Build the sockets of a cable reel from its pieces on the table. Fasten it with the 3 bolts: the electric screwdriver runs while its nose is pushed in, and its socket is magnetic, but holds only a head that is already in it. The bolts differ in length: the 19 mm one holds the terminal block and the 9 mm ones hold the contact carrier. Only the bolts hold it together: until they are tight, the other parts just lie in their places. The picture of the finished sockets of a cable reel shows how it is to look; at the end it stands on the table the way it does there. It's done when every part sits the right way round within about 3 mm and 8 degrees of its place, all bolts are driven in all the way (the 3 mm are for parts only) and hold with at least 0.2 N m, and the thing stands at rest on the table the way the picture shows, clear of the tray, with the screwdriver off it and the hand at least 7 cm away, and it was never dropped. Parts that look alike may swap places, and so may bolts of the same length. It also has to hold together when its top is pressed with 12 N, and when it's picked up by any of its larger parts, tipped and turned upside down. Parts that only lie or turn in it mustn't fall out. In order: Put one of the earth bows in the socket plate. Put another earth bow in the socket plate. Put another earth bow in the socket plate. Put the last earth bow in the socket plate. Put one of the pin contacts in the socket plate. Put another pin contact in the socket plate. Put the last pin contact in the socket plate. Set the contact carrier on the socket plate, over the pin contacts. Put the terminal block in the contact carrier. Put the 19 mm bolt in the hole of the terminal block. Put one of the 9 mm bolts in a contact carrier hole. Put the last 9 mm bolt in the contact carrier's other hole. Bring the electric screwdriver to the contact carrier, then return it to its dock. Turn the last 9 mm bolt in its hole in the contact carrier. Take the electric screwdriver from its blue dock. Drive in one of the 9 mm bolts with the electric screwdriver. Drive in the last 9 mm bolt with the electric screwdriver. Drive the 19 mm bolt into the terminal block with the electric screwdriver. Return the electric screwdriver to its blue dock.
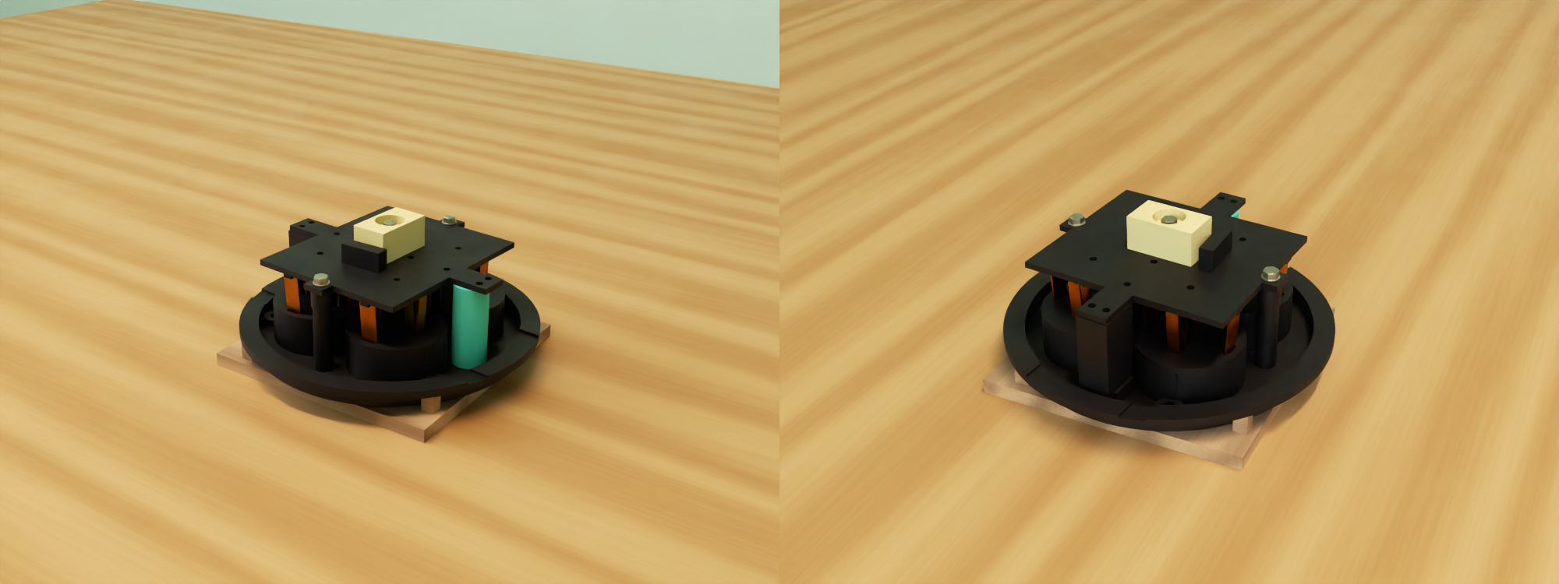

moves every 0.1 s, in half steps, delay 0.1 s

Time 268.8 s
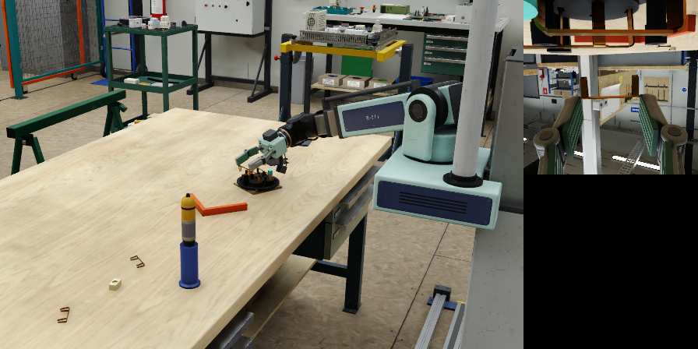C520 R493663713424526441562501421049e551640729

R523500561485524522500
R514508537492516514500
R506512515
hold
hold
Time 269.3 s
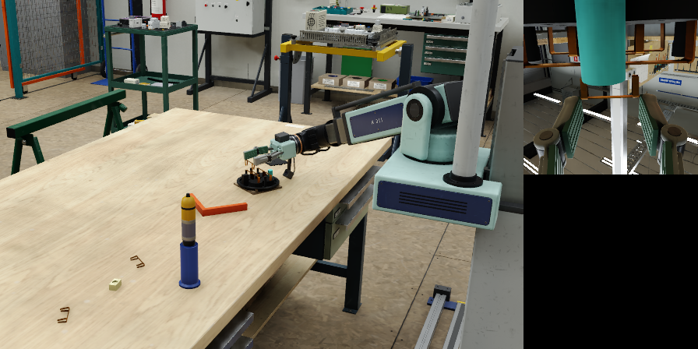C520 R496664722415513449552501414049e558646732

hold
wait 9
R500502500
R499516502
R499540502
R499556502
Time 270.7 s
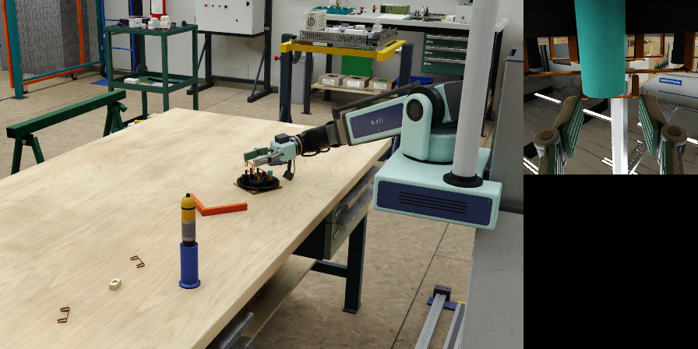C520 R496666722415513449552501414049e557648732

R499550502
R500532500
hold
hold
hold
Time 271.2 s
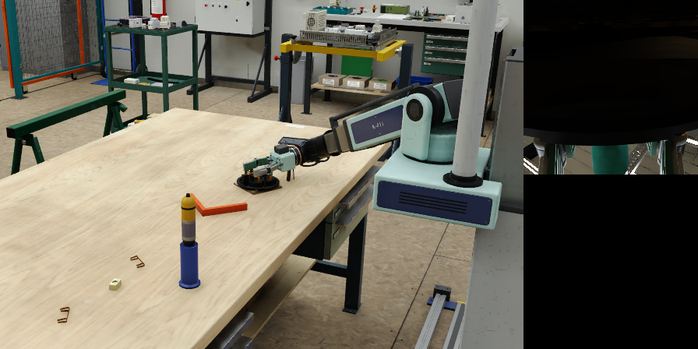C520 R496673722415513449552501415049e557654733

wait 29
R500500500500500500515
R500500500500500500507
hold
hold
hold
hold
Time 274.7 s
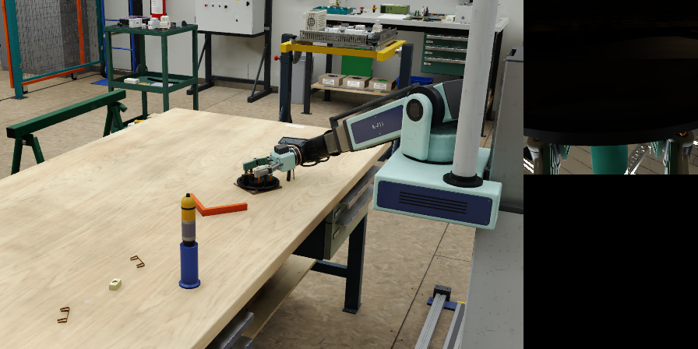C520 R496673722415513449552501414056e557654733

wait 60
R500496500
R500486500
R498474496501496498500
R492464478504486495500
R481462457509472489500
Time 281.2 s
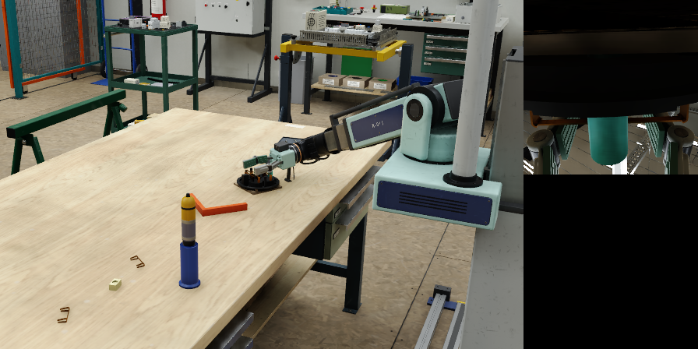C520 R496669721417515447554501416056e556651733

R470470435512458484500
R466482424515450481500
R463492417518446481500
R465496416519444482500
R465498419522444485500
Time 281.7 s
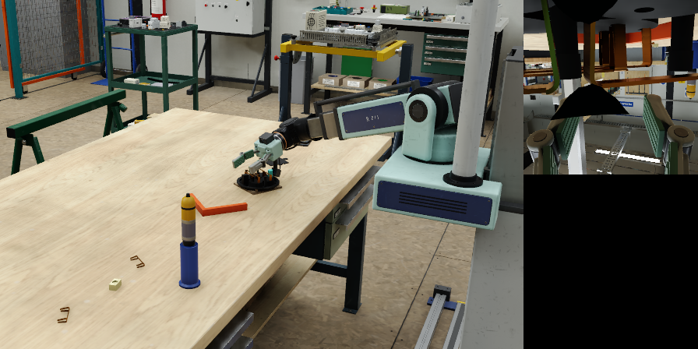C520 R489665705442531424580501440056e538640731

R464500420524446486500
R465500421524446489500
R466500420523446490500
R468498421523446493500
R467498423525448494500
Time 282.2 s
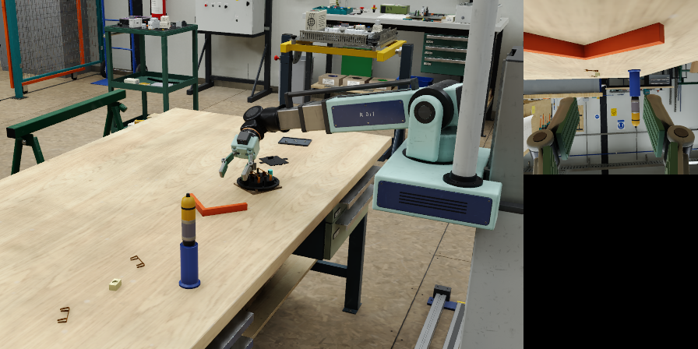C520 R482665688479550416597501476056e513632722

R467498423525448497500
R466498424526448500500
R466498424526448500500
R466498427524448501500
R466498427525448504500
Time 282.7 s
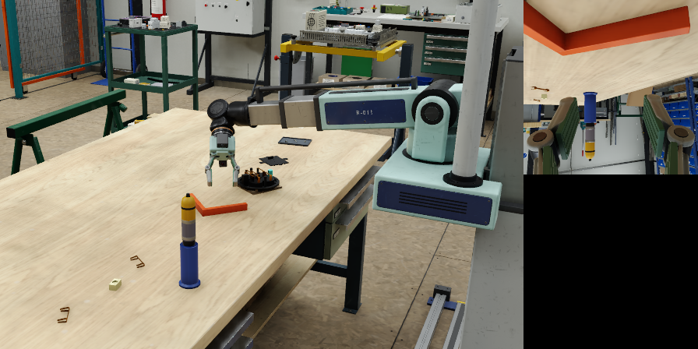C520 R474665672511565425599501515056e491624705

R466500427523448506500
R466498427524448509500
R464498426523448510500
R463498427523448513500
R462498426522448515500
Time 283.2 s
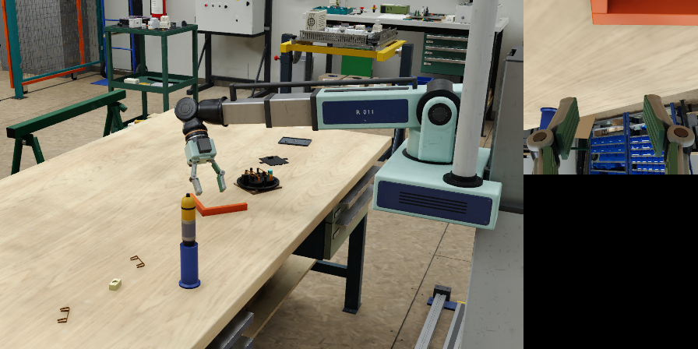C520 R467665657532578447586501552056e473618682

R460498428520448516500
R462498426519448518500
R462496426518448519500
R460498425517446521500
R460498425517446521500
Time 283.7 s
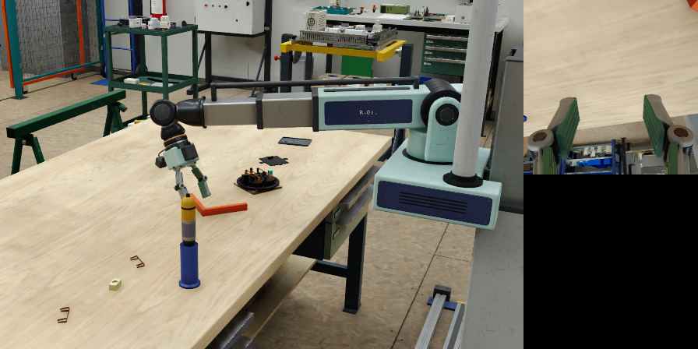C520 R458664641536589472559501580056e462612656

R460498422514444524500
R458496421511444524500
R459496419510444526500
R458496418507444526500
R458498418506444528500
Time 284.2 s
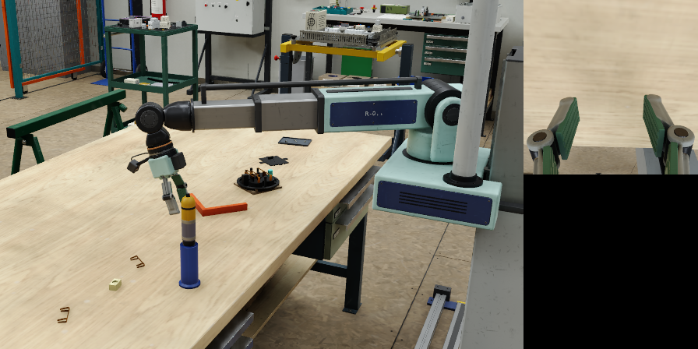C520 R449664624526596494522500598056e459608631

R456498417502442530500
R455498416499442530500
R455498416498442529500
R455500416495442529500
R456502420493446528500
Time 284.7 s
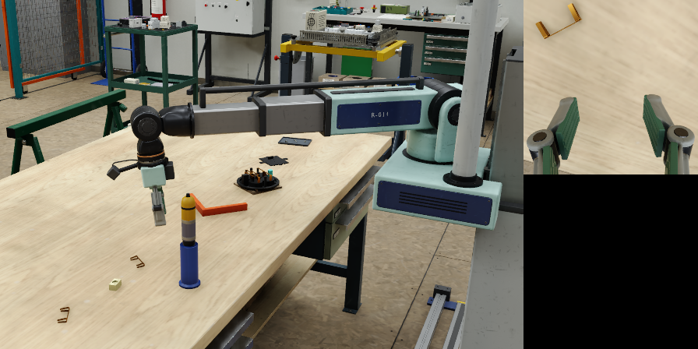C520 R439663606506600502479500598056e460606611

R462508429493452525500
R474516449495468516500
R485520473497482508500
R495516491498492503500
hold
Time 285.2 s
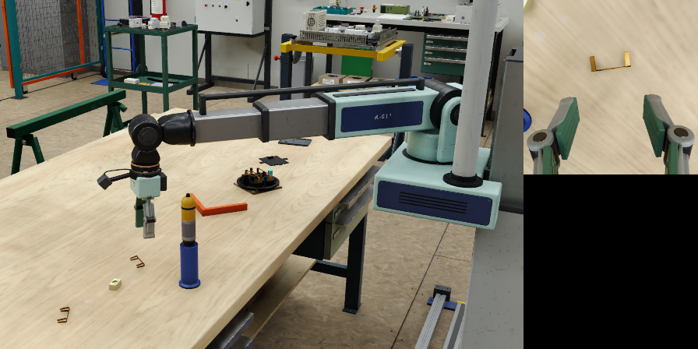C520 R434666596495600498457499590056e461608604

hold
hold
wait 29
R500502500
R498514499500498500500
R497540500500494500500
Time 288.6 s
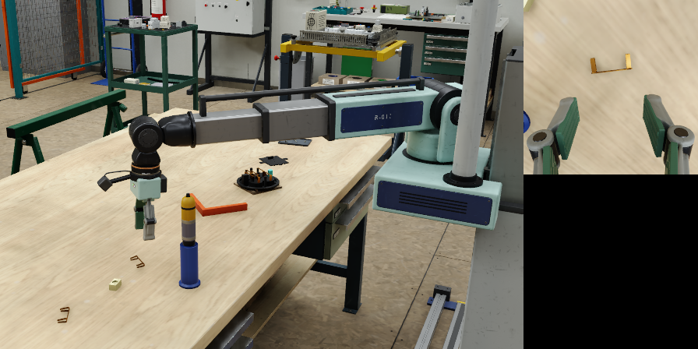C520 R434667596494600498456499590056e461609605

R496570502498490499500
R498590503497486500500
R499586504497486500500
R500560503
R502530501
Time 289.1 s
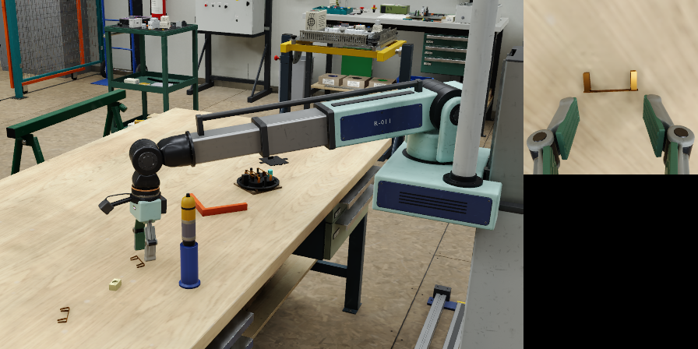C520 R434683597495600496449500586056e460623606

hold
hold
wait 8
R500500500501500498500
R500500500504502498500
R498498499
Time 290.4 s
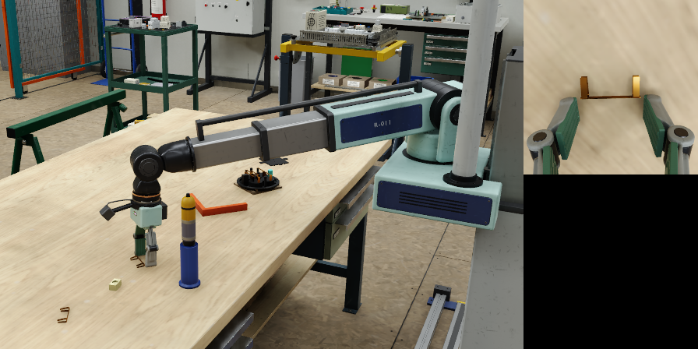C520 R434684597495600497449500586056e460624605

hold
hold
hold
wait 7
R500500500500500500488
hold
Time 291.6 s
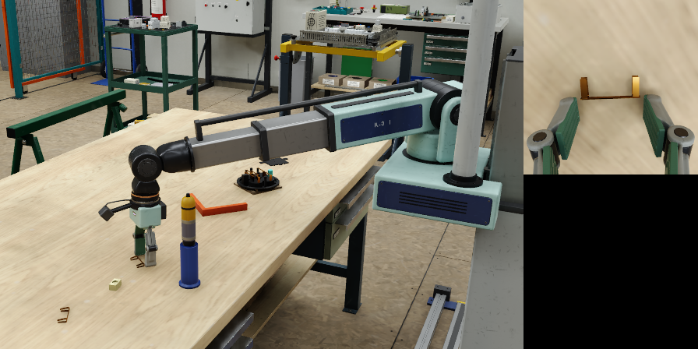C520 R434683597495600498449499586056e460624605

hold
hold
hold
R500500500500500500495
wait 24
R500490500
R502478504501502498500
R512466520502512494500
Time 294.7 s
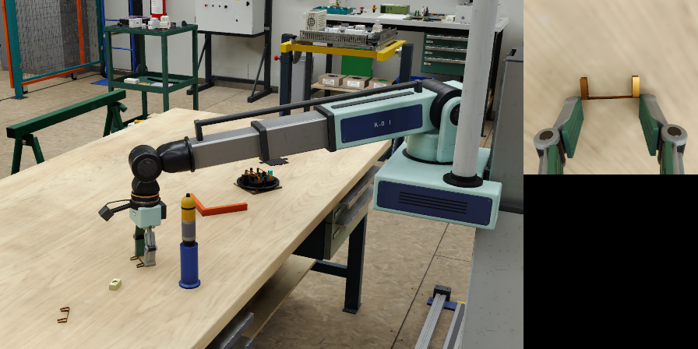C520 R434683597496600498449499586049e460622605

R523460541506528489500
R536462561508542481500
R543468575509550476500
R548476581508554473500
R549480583505556474500
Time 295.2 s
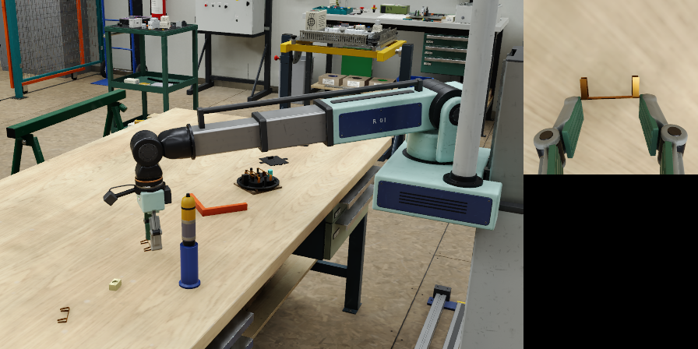C520 R440675607507600502472500596049e460616614

R549484583504558472500
R548488581501556473500
R548488581500556472500
R548488581497556472500
R546488580494556472500
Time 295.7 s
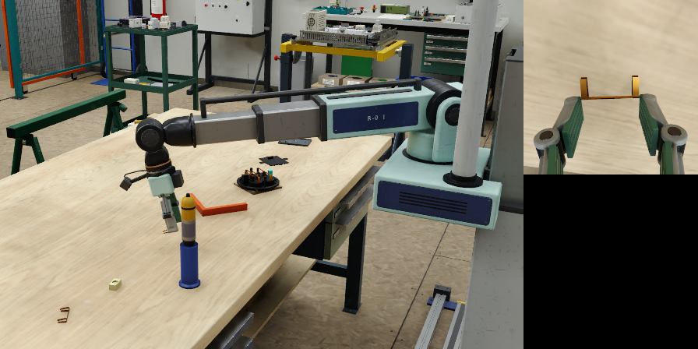C520 R450672625526596496514500599049e460616633

R546490580493554474500
R545492579490554477500
R544492576489552479500
R543492575486552479500
R543492575486552479500
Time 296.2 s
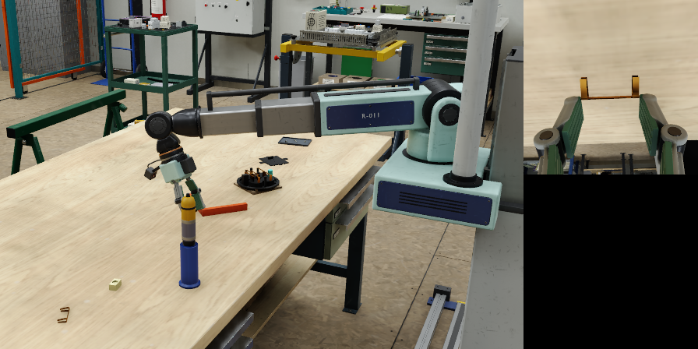C520 R460670642538590477552501586049e464617657

R543494575483552479500
R543494572482552481500
R543494572482552484500
R540494572481550485500
R540494572480550487500
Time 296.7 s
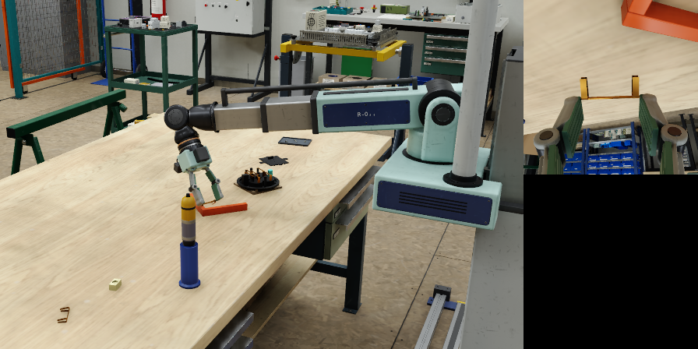C520 R470669657536580451580500559049e475621683

R538494571479550488500
R539494569479550491500
R539492569478550493500
R538492571477550494500
R538492574475550496500
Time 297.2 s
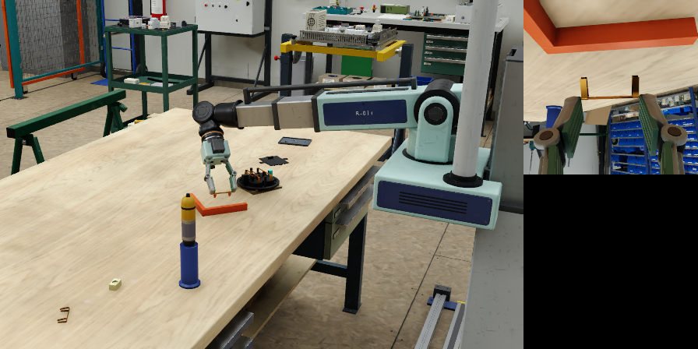C520 R478667672519568429597501526049e492626706

R538494574477550497500
R540494572477550500500
R538494571476550501500
R537494573478550503500
R537492575476552504500
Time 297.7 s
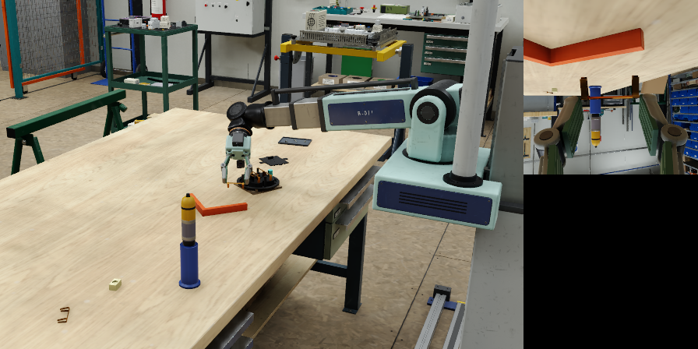C520 R486666688490553416599501488049e514631723

R539492577477552507500
R538492578477552510500
R538490578479552511500
R538490578479552511500
R539490579479554514500
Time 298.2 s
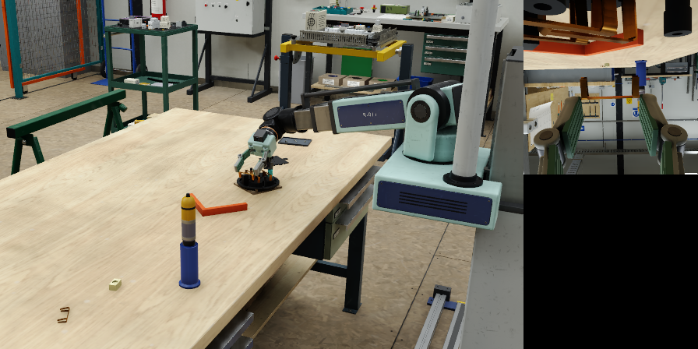C520 R494664704455537419588502452049e539637734

R539492582480554515500
R539492582482554516500
R538494578484552518500
R534496573486548517500
R526504554492536514500
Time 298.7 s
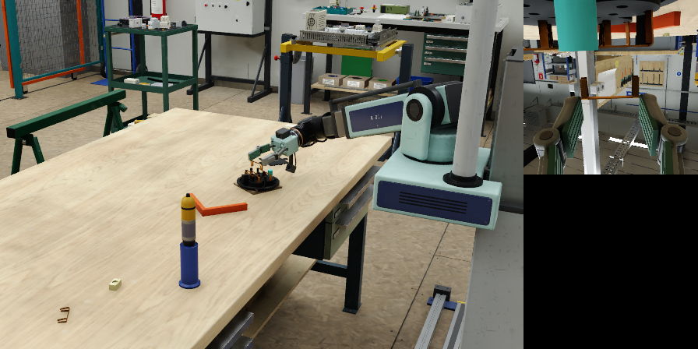C520 R503662721423519439562501422049e561643736

R517510534495522509500
R507510513
hold
hold
hold
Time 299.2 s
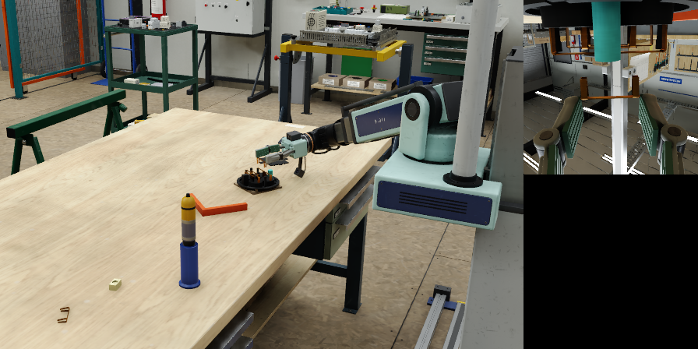C520 R505664727415513449551502414049e565646736

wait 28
R499502502
R499508502
R500526500
R502546501499500502500
R502552501
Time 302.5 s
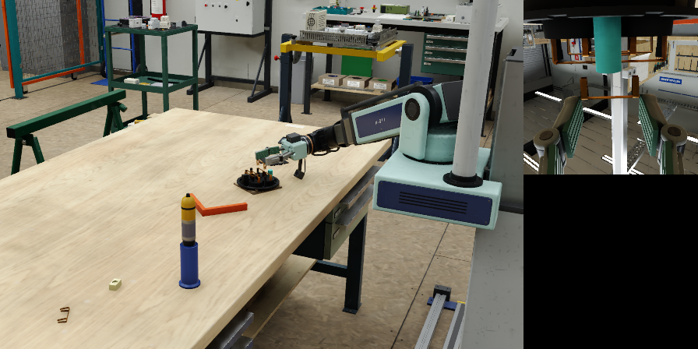C520 R505667727415513449551502414049e565650736

R502540501
R501522498
R501508498
hold
hold
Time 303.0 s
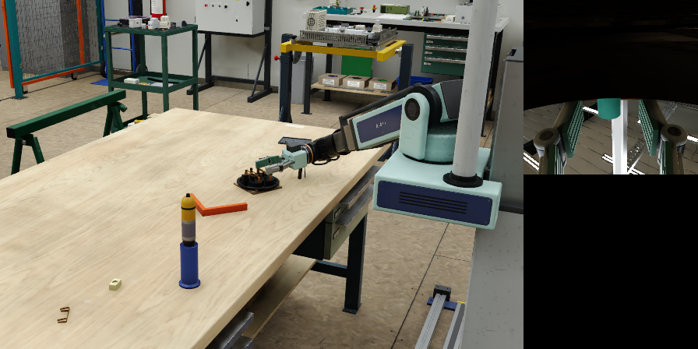C520 R505672727415512449551502414049e565654737

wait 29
R500500500500500500514
R500500500500500500507
hold
hold
hold
hold
